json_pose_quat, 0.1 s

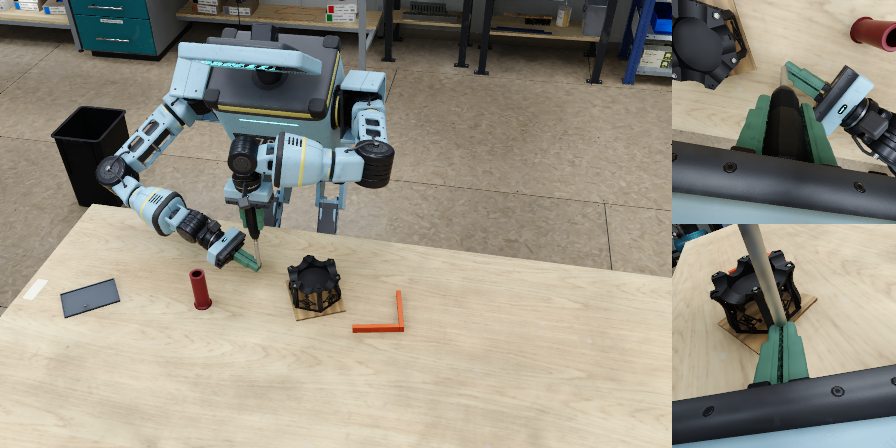R 481 38 845, 26 92 -29, 96 -28 -2, 2. L 485 49 997, -2 0 -100, 0 -100 0, 28. Base. Camera 1744 590 2098, -75 -19 -64, -23 97 -3
{"right": {"position": [0.481, 0.038, 0.845], "rotation": [0.363, -0.645, -0.479, -0.473], "gripper": 0.002}, "left": {"position": [0.485, 0.049, 0.997], "rotation": [0.000, 1.000, 0.001, -0.010], "gripper": 0.028}, "base": [0.000, 0.000, 0.000]}

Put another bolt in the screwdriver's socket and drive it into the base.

{"right": {"position": [0.481, 0.038, 0.846], "rotation": [0.364, -0.644, -0.479, -0.473], "gripper": 0.000}, "left": {"position": [0.485, 0.048, 0.996], "rotation": [0.002, 1.000, -0.001, -0.007], "gripper": 0.000}}
